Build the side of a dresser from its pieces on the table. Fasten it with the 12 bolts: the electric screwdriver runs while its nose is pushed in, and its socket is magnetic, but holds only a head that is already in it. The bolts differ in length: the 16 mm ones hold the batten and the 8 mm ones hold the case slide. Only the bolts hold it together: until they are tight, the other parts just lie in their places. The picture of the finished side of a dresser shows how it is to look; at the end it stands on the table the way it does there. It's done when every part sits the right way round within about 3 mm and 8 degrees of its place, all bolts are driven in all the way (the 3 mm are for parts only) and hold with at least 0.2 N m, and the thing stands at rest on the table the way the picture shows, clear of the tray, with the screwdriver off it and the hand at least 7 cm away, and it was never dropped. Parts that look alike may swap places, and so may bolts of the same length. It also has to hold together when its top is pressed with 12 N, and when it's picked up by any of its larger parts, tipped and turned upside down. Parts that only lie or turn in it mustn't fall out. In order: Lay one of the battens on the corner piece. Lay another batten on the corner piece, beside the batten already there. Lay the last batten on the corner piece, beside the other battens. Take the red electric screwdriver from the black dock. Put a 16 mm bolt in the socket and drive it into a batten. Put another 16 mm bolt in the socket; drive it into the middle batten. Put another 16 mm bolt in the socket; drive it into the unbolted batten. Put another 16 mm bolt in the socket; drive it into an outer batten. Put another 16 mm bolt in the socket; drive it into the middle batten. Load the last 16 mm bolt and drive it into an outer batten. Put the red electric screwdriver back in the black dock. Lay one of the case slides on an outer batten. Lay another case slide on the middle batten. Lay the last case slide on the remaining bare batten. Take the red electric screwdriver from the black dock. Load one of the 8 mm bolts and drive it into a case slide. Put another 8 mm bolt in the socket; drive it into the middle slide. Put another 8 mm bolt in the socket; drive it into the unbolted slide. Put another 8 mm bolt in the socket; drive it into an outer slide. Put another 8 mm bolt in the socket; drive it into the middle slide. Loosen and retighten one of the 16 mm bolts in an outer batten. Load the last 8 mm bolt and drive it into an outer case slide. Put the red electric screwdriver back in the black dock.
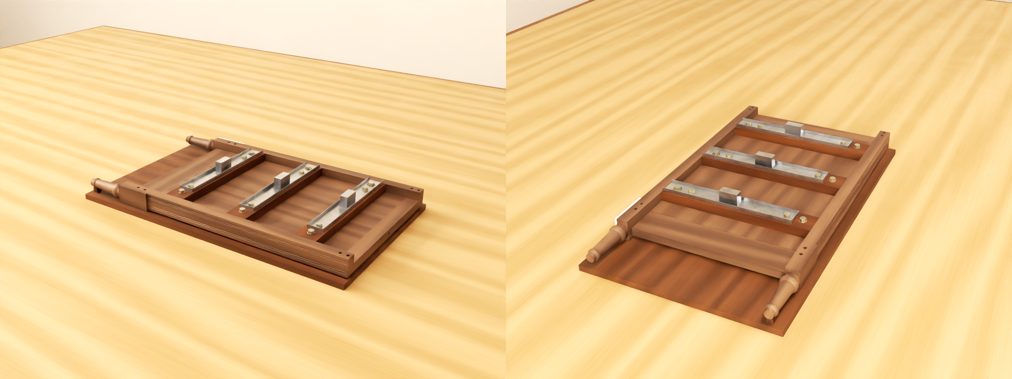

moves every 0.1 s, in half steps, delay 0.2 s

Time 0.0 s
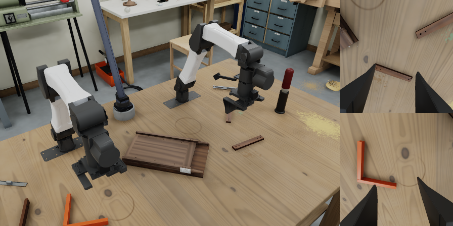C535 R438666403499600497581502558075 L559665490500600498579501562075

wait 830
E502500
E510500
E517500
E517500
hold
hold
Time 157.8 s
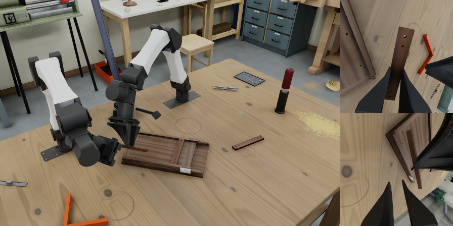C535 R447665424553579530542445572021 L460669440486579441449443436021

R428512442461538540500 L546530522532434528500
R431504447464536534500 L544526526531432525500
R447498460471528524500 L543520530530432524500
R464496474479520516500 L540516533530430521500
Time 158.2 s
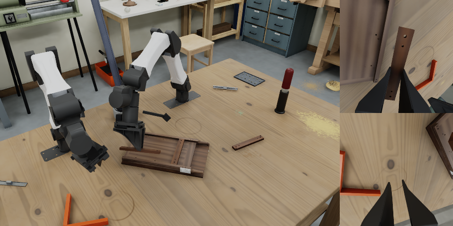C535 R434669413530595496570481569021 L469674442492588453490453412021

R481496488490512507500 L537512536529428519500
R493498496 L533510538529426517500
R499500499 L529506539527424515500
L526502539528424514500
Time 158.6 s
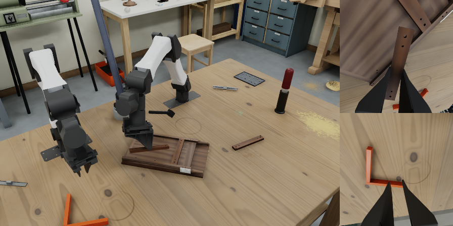C535 R426668407517596478581499559021 L477677448497595469537472412021

L523498539528422511500
L518498539528422508500
L512504534526430505500
L507512527523442502500
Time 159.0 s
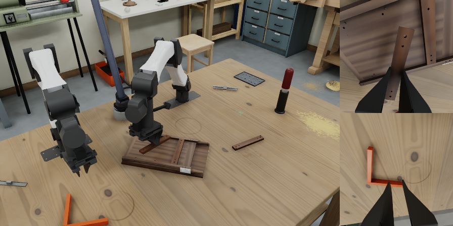C535 R426668407517596478581499559021 L482678455500599485578491438021

L503524517520462500500
L499530510516478498500
L499530504511490497500
L499524501
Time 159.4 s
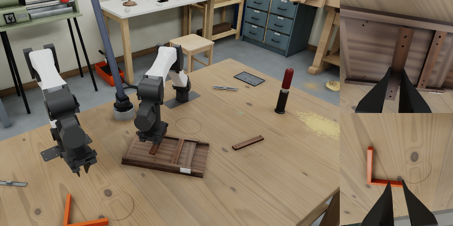C535 R426668407517596478581499559021 L484680460500600500596500472021

hold
L500506500
hold
hold
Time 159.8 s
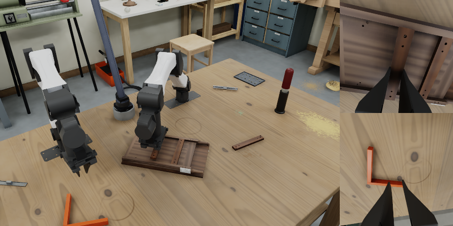C535 R426668407517596478581499559021 L483684461501600505597500476021

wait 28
L500506500503500500500
L504512499
L504514499
L504512499501500501500
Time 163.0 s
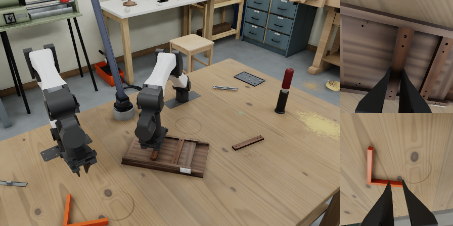C535 R426668407517596478581499558021 L483685461501600506597500476021

hold
L503504497
L501502496499500501500
L499504496496500501500
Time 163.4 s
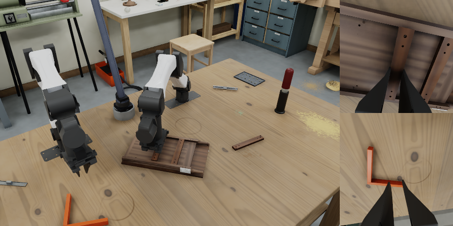C535 R426668407517596478581499558021 L484687461501600507597501476021

L497506497493500502500
L499504496490500502500
L499504496490500502500
L499506496492500503500
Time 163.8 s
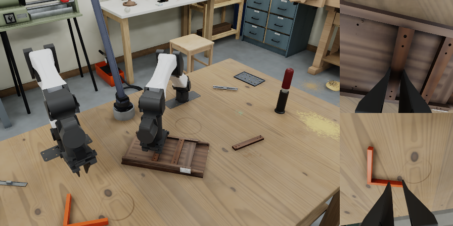C535 R426668407517596478581499558021 L484688460500600505597501476021

L497506497493500502500
L497506497
L501506496
L504504496
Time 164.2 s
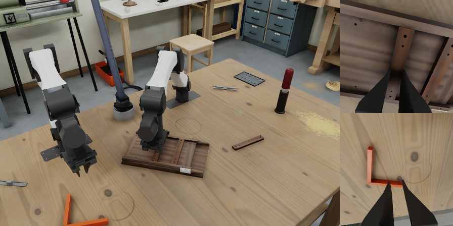C535 R426668407517596478581499558021 L484689460499600500597501476021

L503504494
L499506496
L496508496
L497508494
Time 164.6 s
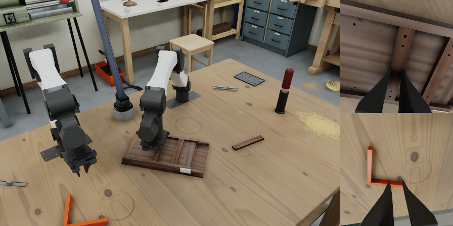C535 R426668407517596478581499558021 L484690460499600500597501476021

hold
L501504496
L501502496
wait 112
L500504497499500501514
R501496501499496499500 L500504497499500501511
R504492507499488496505
R507484515497474492500 L500496497
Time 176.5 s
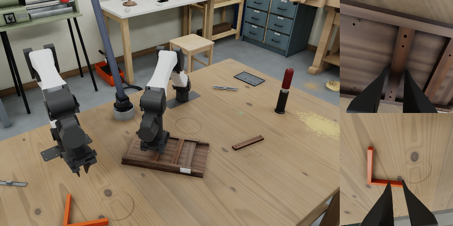C535 R426668407517596478581499558021 L484690460499600500597501476035

R512476525498460487500 L501490499500500500500
R517466534495448482500 L503476500
R522460544494440477500 L506462500501502499500
R523454551490436473500 L521452498501506499500
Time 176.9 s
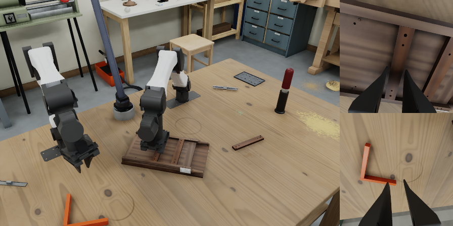C535 R427664410527595481569495573026 L484689460499600500597501476032

R525450555487432470503 L542450497500512500505
R525448555483432469500 L571464493500518500500
R522452552483436469503 L593480490500524500500
R523450553478438468500 L605492490500530500500
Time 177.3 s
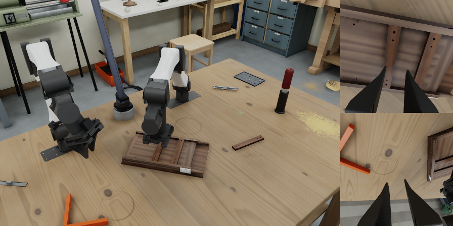C535 R432656419548587491531493595029 L489681460499600500596501471037

R528446558475436465500 L607498490499532501500
R526444559473440462500 L612500497499532501500
R524444559471442464504 L617498505499532499500
R521440562468444461500 L619494510499534499500
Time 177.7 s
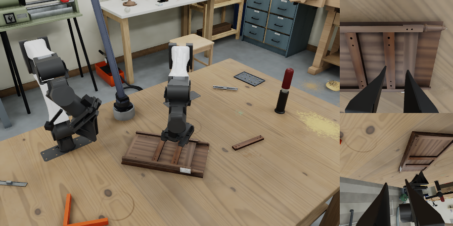C535 R436646429566575503489506599032 L509679458499600500589501454037

R521434565465444458500 L618492508500534500504
R518434568465448455500 L616494510500534500500
R512436568465452455504 L615496514499534499500
R507442565468458458500 L609500522500532500500
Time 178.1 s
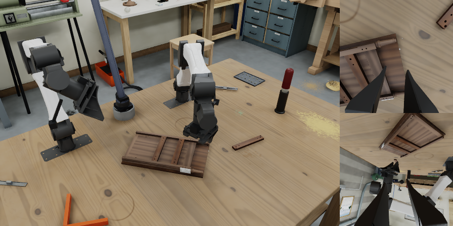C535 R440635441579558517458533585036 L532678459500600499577500436041

R502446561470464462500 L604500528500532500500
R501460545476474471500 L597498532500532500500
R500474531484482479500 L592500534499532499500
R500486517491490489500 L578510531500526500500
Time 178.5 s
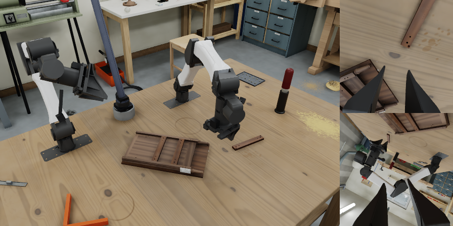C535 R442624453586542529450560562040 L553678463500600499561499421041

L564522526500522500500
R500498503 L541532518500514500500
L521538510500508500500
L509534506
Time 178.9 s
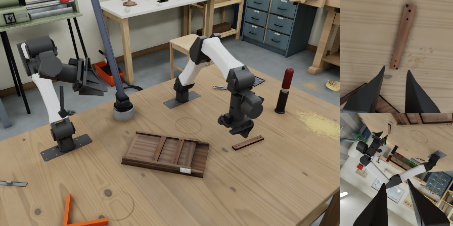C535 R442622456587538532450567555040 L567680469500600499547499412041

L504526501
L500516500
hold
hold
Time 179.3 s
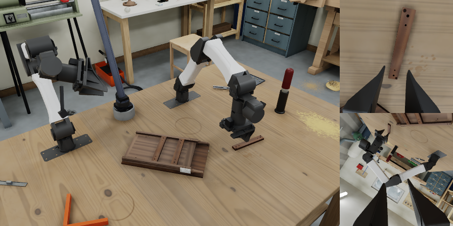C535 R442622456587538532450567555040 L568686469500600499545499411041

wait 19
L500504500
L499506499
L500512497500502500497
L501524499500500500507
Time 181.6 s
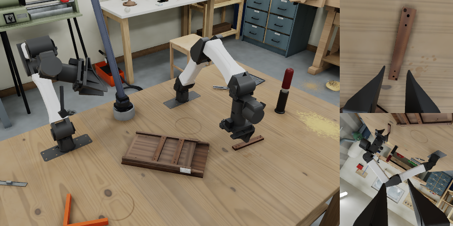C535 R442622456587538532450567555040 L568686470500600499545499411041

L499532496499500501505
L499534496
L499530496500502503500
L499522499
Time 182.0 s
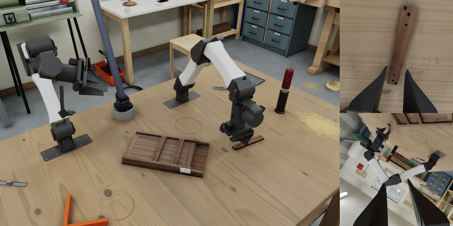C535 R442622456587538532450567555040 L568691469500600498545498411035

L499514499
L500506500500500500500
hold
hold
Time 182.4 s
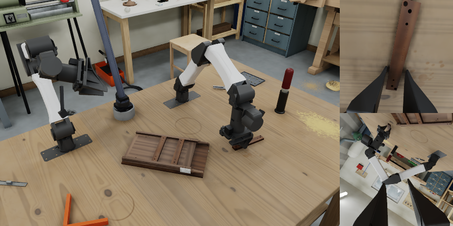C535 R442622456587538532450567555040 L568694469499600498545499411035

L500502500500500500494
hold
L500502500500500500494
hold
L499502499500500500494
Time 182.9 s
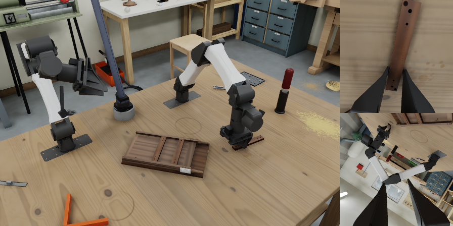C535 R442622456587538532450567555040 L568694469499600498545499411029

hold
L501500499500500500494
hold
L501500499499500499494
L500502500
hold
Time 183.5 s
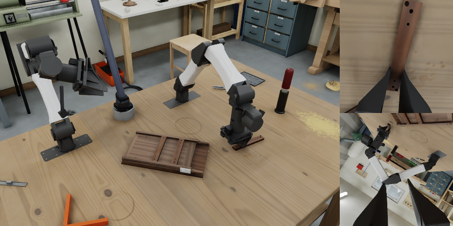C535 R442622456587538532450567555040 L568694469499600499545499411021

hold
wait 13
R504504501 L500498500
R509508503500498503500 L499492501
R520518505499498504500 L497478500
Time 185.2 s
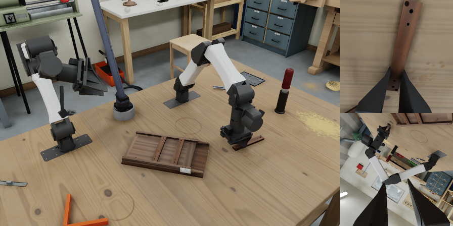C535 R442622456587538532450567555040 L568695469499600498545499411021

R531522508497498506500 L496460499497500500500
R544524509 L486448489489496500500
R551522513499502501500 L474440478477494503500
R553520515 L458440465465492505500
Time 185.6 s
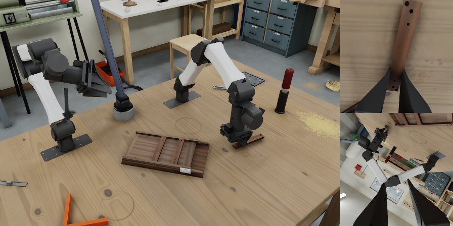C535 R445624457586540533448566554040 L568691469499600498545498411021

R550516515501502499500 L446444453453490508500
R538512515500502497500 L428446447445490511500
R526508514 L417444445438492515500
R514504508 L407442455437498519500
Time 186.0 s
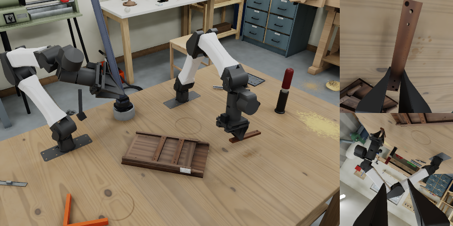C535 R455627460586539532449566555040 L561680463497597477549482415021

R507502504 L400440465437502522500
L398440476441506524500
L398436485444510523500
L399436486448514525500
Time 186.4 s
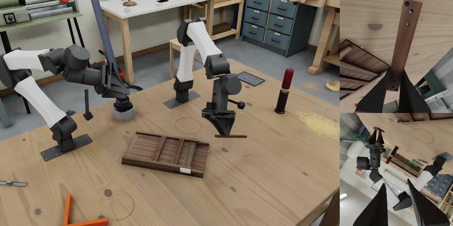C535 R459628462587538532451567555040 L544669454488580441554455429021

L397438486451516525500
L401444485457518525500
L406450482461520523500
L404450482464524523500
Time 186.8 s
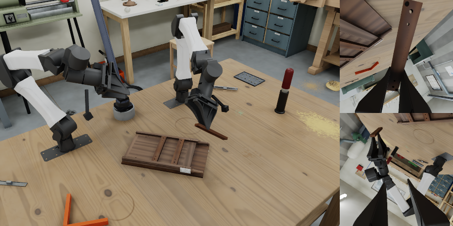C535 R459628462587538531451567555040 L524658451471551419557441443021

L399446489465526525500
L397440500466528523500
L397436511466530523500
L401440524469532523500
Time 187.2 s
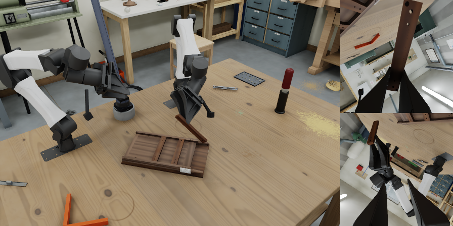C535 R459628462587538531451567555040 L506649448453525415559437449021

L407444535472532520500
L409446551473534519500
L408444561473536519500
L413452566476536519500
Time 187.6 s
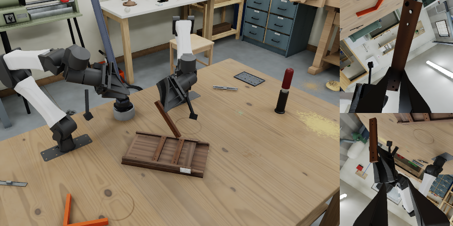C535 R459628462587538531451567555040 L487638452434501425557436449021

L426462562480532514500
L443474553485526510500
L461482540489520506500
L478490526493512504500
